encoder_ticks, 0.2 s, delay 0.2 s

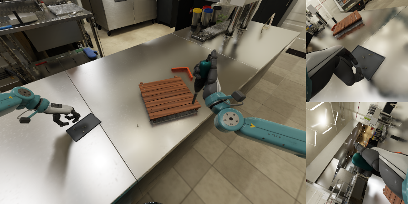R joints 53 52 -72 119 -59 -47 -142, 548 -128 351, 47 79 39, 87 -50 -3, 0, tips 66 96 78, 20 29 82, 5 25 66. L joints 75 54 -97 50 -44 60 101, 505 409 33, -18 -4 -98, -52 85 6, 5, tips 17 -33 106, 18 -61 108, 6 -44 74. Torso joints 297. Base. Head 0 48. Camera 151 0 591, 67 0 -74, 0 -100 0
2655,2639,1225,3397,1377,1508,432,0,66,96,78,20,29,82,5,25,66,2901,2662,949,2622,1544,2731,3200,5,17,-33,106,18,-61,108,6,-44,74,297,0,0,2048,2047,2595

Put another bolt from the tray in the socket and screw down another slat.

2658,2640,1225,3400,1383,1509,425,0,65,96,80,21,30,70,5,29,60,2881,2669,952,2640,1549,2699,3199,5,17,-32,107,18,-62,108,6,-44,74,297,0,0,2048,2047,2595
